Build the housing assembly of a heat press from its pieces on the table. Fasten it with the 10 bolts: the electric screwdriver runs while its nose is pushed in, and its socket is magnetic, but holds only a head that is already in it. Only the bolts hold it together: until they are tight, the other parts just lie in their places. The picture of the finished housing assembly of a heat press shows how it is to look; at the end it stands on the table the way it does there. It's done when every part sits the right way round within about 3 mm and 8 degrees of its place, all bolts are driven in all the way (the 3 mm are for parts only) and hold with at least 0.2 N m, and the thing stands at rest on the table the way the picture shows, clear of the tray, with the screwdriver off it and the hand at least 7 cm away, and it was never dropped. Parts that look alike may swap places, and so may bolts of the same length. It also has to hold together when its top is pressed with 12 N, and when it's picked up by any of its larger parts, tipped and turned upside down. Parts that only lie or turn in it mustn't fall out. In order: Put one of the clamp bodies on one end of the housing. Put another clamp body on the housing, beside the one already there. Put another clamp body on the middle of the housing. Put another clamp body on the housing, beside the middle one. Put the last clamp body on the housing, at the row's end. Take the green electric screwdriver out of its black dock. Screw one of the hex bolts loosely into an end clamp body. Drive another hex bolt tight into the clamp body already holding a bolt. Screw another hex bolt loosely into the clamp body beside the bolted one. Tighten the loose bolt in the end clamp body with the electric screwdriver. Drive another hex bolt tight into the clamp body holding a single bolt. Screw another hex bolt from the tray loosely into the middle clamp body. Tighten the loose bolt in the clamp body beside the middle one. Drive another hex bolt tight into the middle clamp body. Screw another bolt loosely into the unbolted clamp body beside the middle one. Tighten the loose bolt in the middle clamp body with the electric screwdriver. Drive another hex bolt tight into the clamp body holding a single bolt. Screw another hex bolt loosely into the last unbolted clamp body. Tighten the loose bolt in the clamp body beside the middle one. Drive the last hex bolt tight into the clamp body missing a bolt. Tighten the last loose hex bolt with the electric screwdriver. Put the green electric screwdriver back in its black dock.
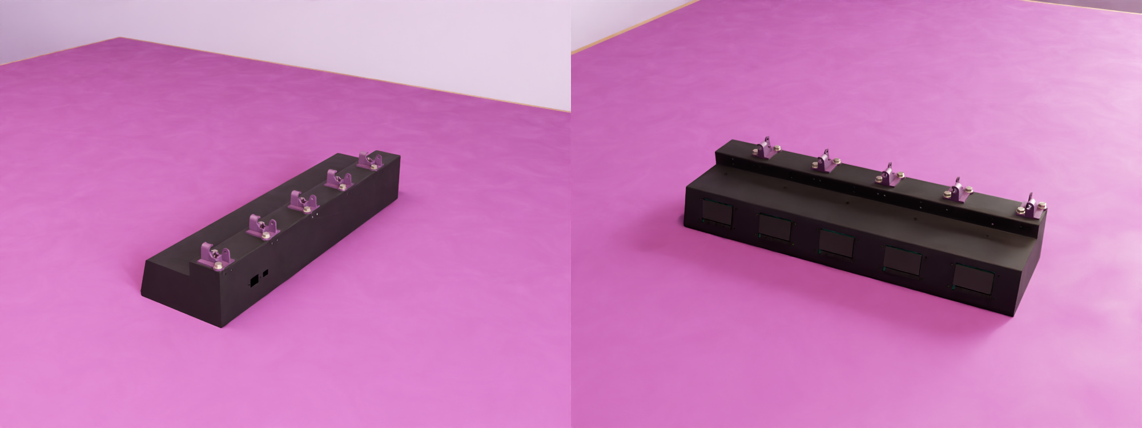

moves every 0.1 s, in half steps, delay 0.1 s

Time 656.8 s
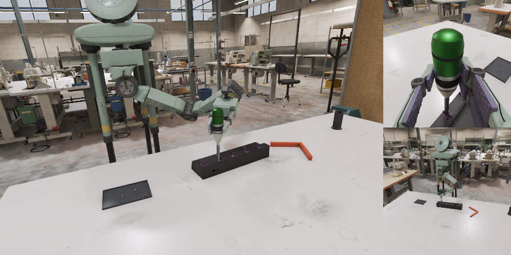C520 R519559416464533412407499537036e495578538

R481502480520500481500
R481504478520500481500
R481506478520500483500
R481506478520500483500
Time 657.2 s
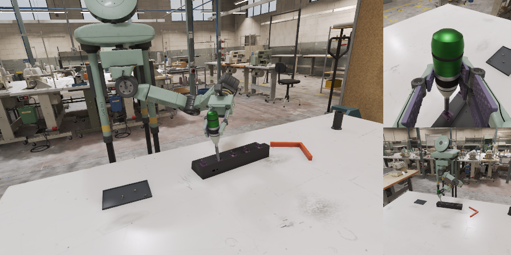C520 R515560412470549418408505538036e499569536

R481506480518500484500
R486504484515500488500
R488500487511500491500
R491492491505500495500
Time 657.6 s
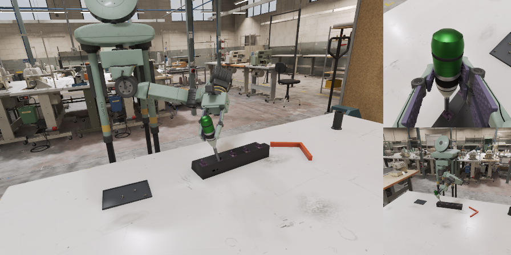C520 R511561407476564426409511539036e502559532

R491486493502500498500
R502480500498500500500
R522472515491500507500
R544468533482500514500
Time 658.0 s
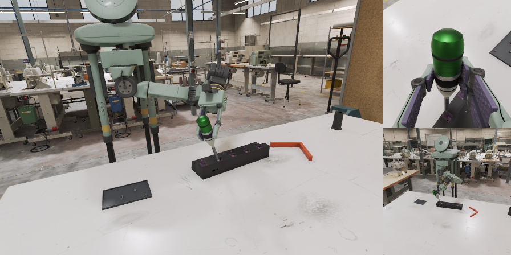C520 R510559406478566428409512539036e503556530

R560468545475500521500
R567472548471500524500
R565480548473500524500
R556490541476500521500
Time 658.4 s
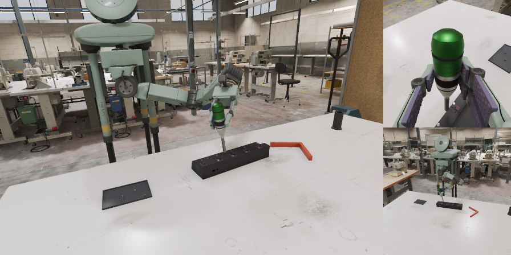C520 R522553415470548418408506538036e501564536

R544496531482500516500
R531500520487500510500
hold
R502498502
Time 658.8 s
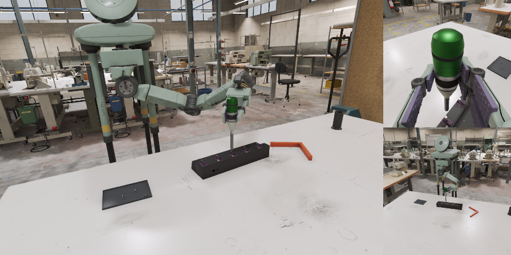C520 R532552422464532412407499538036e499570537

hold
hold
hold
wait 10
R500502502
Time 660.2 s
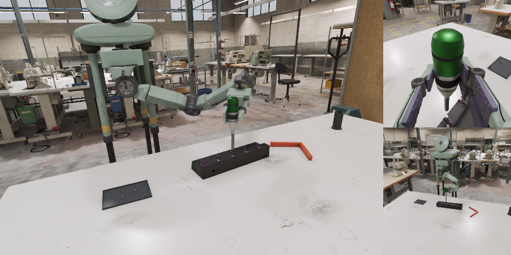C520 R532552422464532412407499537036e499570537

R501506504
R501508504
R501508504
R501508504
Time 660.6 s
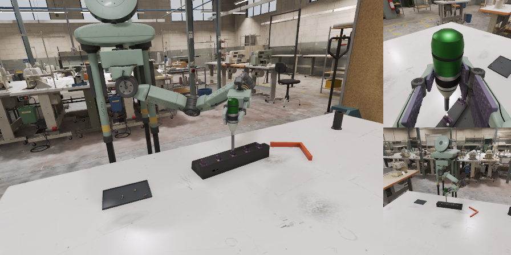C520 R533553423464532412407499537036e498571537

R501508504
R501508506
R501508506
R501508504
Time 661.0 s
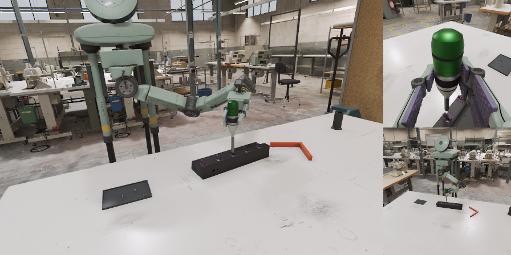C520 R533556424464532412407499537036e497572538

R500508502
R500508502
R500506500
R500504500
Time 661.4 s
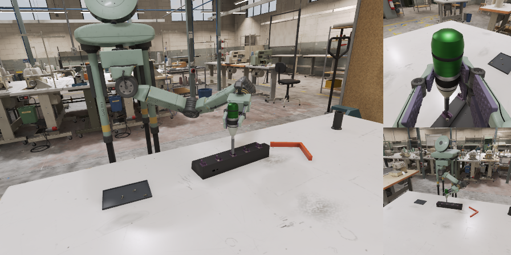C520 R533558424464532412407499537036e497573538

R500504500
R500506500
R500504500
R500504500
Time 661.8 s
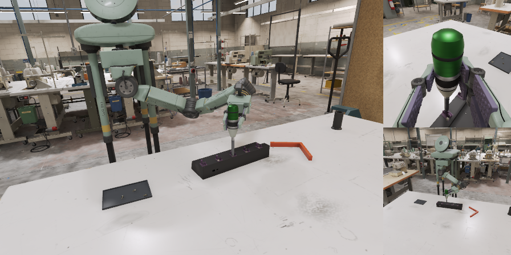C520 R533559424464532412407499537036e497574538

R500504500
R500502500
R500504500
R500506500
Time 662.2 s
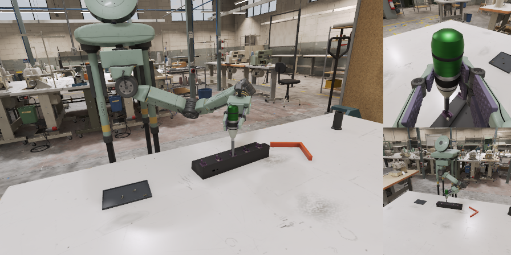C520 R533559424464531412407500537036e496575538

R500508500
hold
R500508500
R500508500502500502500
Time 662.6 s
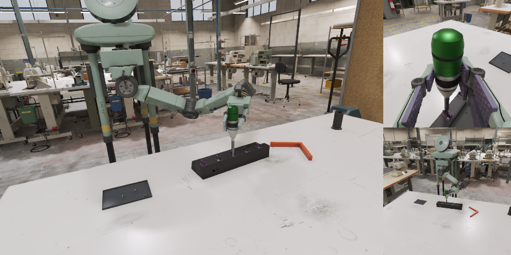C520 R533560424464531412407500537036e496575538

hold
hold
hold
hold
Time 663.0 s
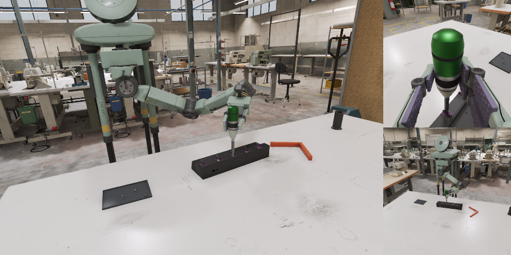C520 R533560424464531412407499537036e496575538

hold
hold
hold
R498506498
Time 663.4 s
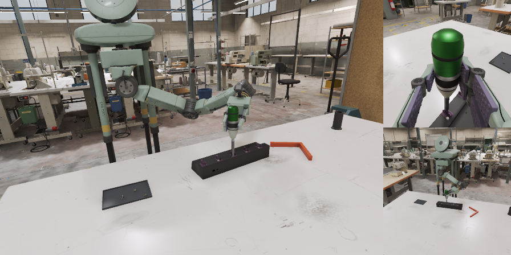C520 R533560424465531412407499537036e496575538

hold
R498508500
hold
hold
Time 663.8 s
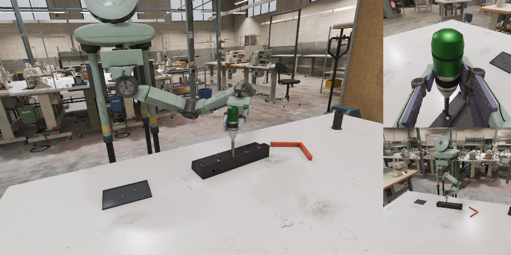C520 R533560424465531412407499536036e496575538

hold
hold
hold
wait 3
R498502500
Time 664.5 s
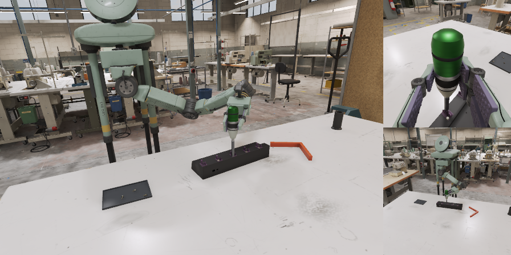C520 R533560424465531412407500537036e496575538

R498498500
R498498500
hold
R498500500
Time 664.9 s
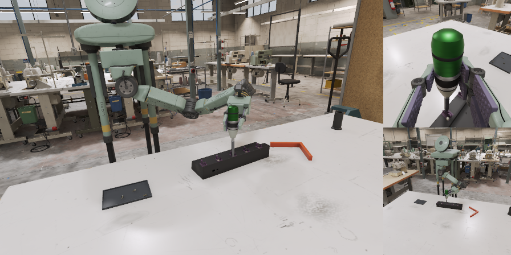C520 R533560424465531412407499537036e496575538

hold
hold
hold
hold
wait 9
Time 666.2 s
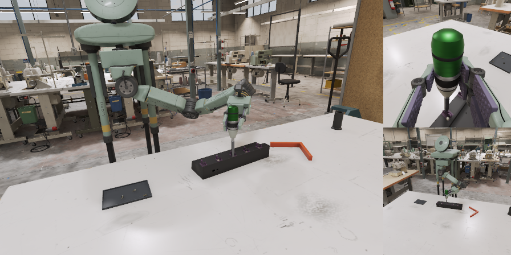C520 R533560424465532412407500537036e496575538

hold
hold
hold
hold
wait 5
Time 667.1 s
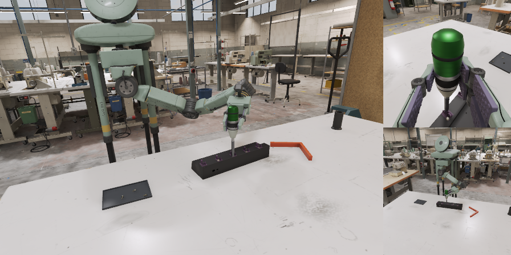C520 R533560424465532412407500537036e496575538

hold
hold
hold
hold
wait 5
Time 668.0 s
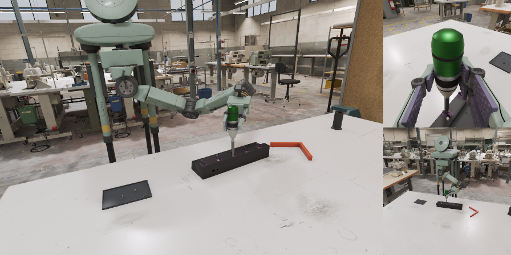C520 R533560424465532412407500537036e496575538

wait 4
R500500500
hold
R495500495506500497500
R488500487513500490500
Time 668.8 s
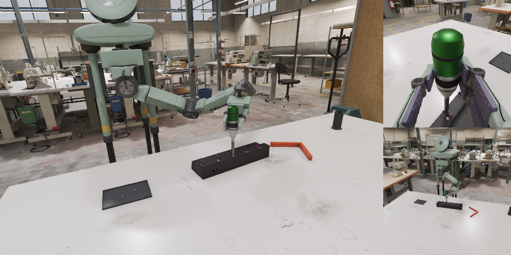C520 R533560424464532412407499537036e496575538

R484502482518500486500
R481504480520500483500
R481504478520500483500
R481506478520500483500
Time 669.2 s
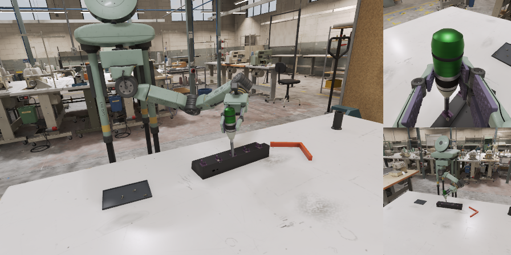C520 R530560420469546417407505537036e499568538

R481506480520500483500
R484506482518500486500
R488502485515500488500
R491498489509500493500
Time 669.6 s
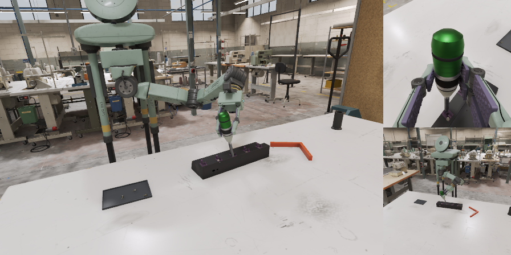C520 R526561415475561425408510539036e502560535

R493490489505500495500
R491482489503500496500
R487476490502500500500
R480470486502498504500
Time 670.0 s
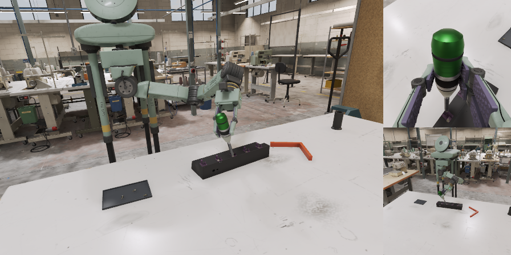C520 R524560413478567429409513539036e503555533

R468476484514490518500
R453492480533480536500
R445508481544472545500
R444518485548468542500
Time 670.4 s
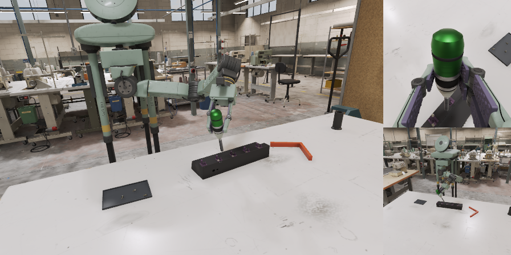C520 R517556409473572436406494532036e505548527

R444522489549464540500
R447526493551460536500
R449528496552458532500
R450526500554456525500
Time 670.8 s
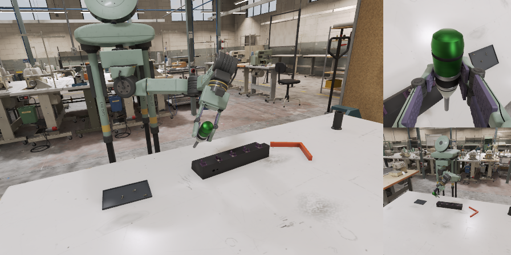C520 R505562406464583457409459497036e504540516

R454526502555454521500
R456522504555454517500
R458522505554450513500
R465520509553450507500
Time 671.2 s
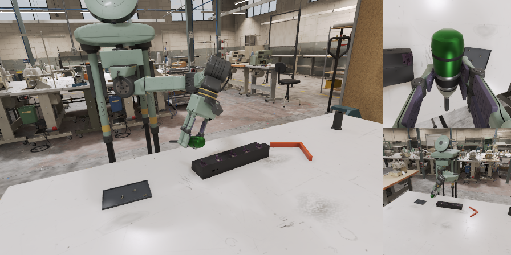C520 R494568407460589480426455449036e503534506

R469516510555450501500
R469514510554448497500
R471514512554444493500
R475512511549446490500
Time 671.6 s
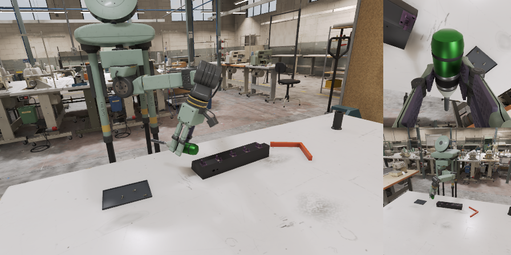C520 R486573409461592503456484412036e499528496

R479510511549446486500
R479510511550444480500
R483510510547444476500e473466459
R485508510545442472500
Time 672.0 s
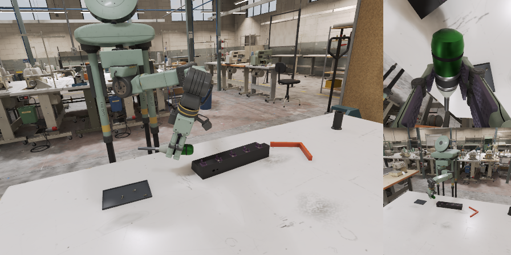C520 R481576411466591523497523403036e495522488

R487508510542442468500
R487512508542442464500
R489520507536448467500
R491528507526458470500
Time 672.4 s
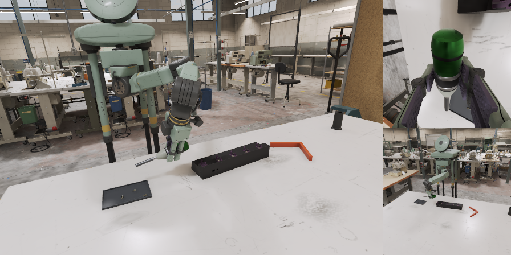C520 R478578413474588540545547424036e489517479

R493534507516474482500
R496532502507490493500
R500520500
hold
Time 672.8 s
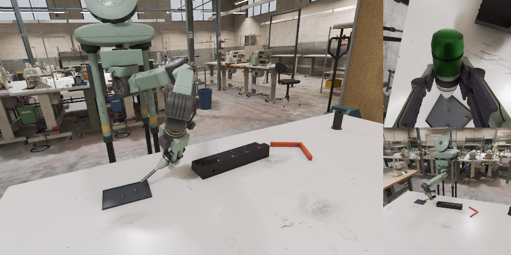C520 R476585415478586547566548443036e486519475

hold
R500498500
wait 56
R493504495
R487510490
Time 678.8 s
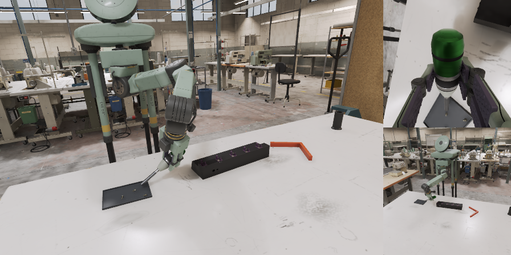C520 R476587415478586547566548443036e486520475

R485512490
R489508493
R496502497
hold
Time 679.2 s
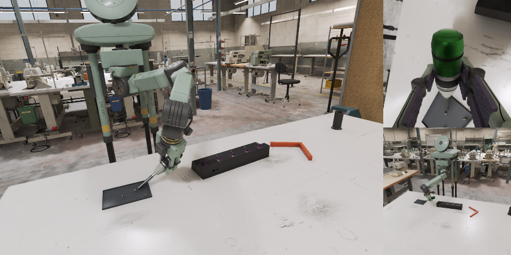C520 R474589413477586547566549443036e485521473

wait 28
R498500498
R496500497
R493500495
R493500495
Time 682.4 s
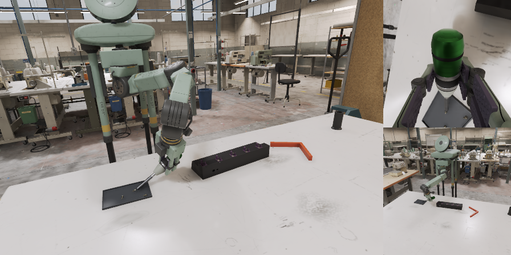C520 R473589412477586546566549443036e485521473

R494498497
R496498499
R496498499
R498500496
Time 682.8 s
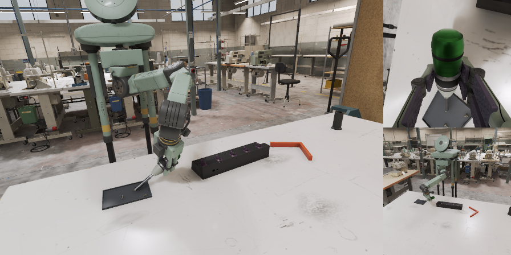C520 R472589411477586546566548443036e484521472

hold
R499500496
R498500496
R496500499
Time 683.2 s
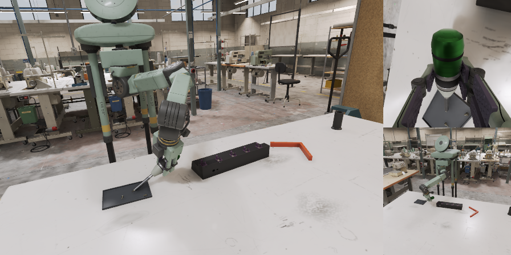C520 R471589411477586546566549443036e484522471

R496500501
R492500497
R485500494
R481498490
